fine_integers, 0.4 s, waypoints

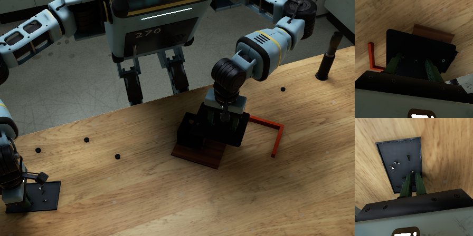R 510 -561 28, -1 -1 -100, 99 -16 -1, 11. L 519 54 126, 0 1 -100, -65 -76 0, 62. Camera 1156 -321 1022, -61 22 -77, 35 94 -1
50976,-56114,2820,-23905,-20360,195,1111,51948,5361,12632,-29434,10837,27,6236

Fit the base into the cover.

50938,-56162,2921,-23942,-20345,205,1111,51552,-51,11096,-29452,10858,-3,5237
